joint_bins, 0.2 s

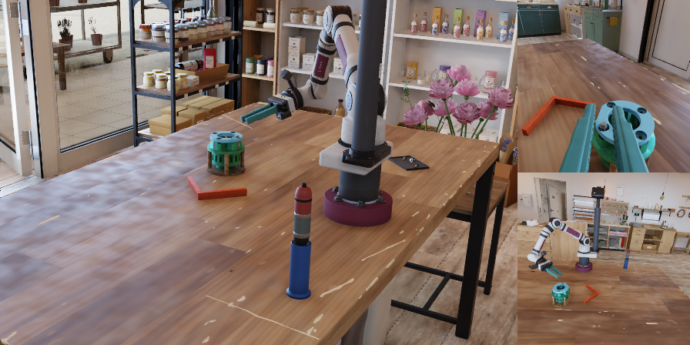R joints 49 53 96 33 103 0, 397 -119 156, 48 84 -27, 86 -51 -6, 19. Camera -580 1514 665, 47 -82 -33, -86 -51 3

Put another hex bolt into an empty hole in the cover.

143 112 133 119 113 173 60
